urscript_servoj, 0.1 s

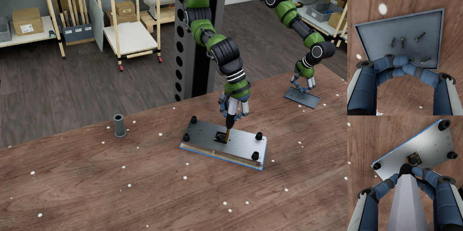R joints 25 9 96 23 -71 144, 550 -396 949, 1 -1 -100, -99 -17 -1, 19, tips 0 -16 145, 12 20 146, -12 18 146. L joints -9 13 64 7 -104 14, 495 147 776, 21 2 -98, -97 -9 -21, 0, tips 0 4 128, 12 -3 130, -12 -4 130. Torso joints 743. Base. Camera 1071 -1044 1683, -59 44 -68, 59 81 2
servoj([0.4353, 0.1596, 1.6709, 0.3933, -1.2380, 2.5163]) # right
rq_move(217) # right
set_thumb([0.000, -0.016, 0.145]) # right
set_index([0.012, 0.020, 0.146]) # right
set_middle([-0.012, 0.018, 0.146]) # right
servoj([-0.1616, 0.2207, 1.1114, 0.1241, -1.8076, 0.2515]) # left
rq_move(255) # left
set_thumb([0.000, 0.004, 0.128]) # left
set_index([0.012, -0.003, 0.130]) # left
set_middle([-0.012, -0.004, 0.130]) # left
set_torso([0.743])
set_base([0.000, 0.000, 0.0000])

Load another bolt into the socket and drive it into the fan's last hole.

servoj([0.4364, 0.1545, 1.6647, 0.3963, -1.2257, 2.5098]) # right
rq_move(247) # right
set_thumb([0.000, 0.011, 0.131]) # right
set_index([0.012, -0.005, 0.135]) # right
set_middle([-0.012, -0.005, 0.136]) # right
servoj([-0.1629, 0.2151, 1.1334, 0.1253, -1.8249, 0.2552]) # left
set_thumb([0.000, 0.003, 0.128]) # left
set_index([0.012, -0.002, 0.129]) # left
set_middle([-0.012, -0.001, 0.128]) # left
set_base([0.000, 0.000, 0.0002])
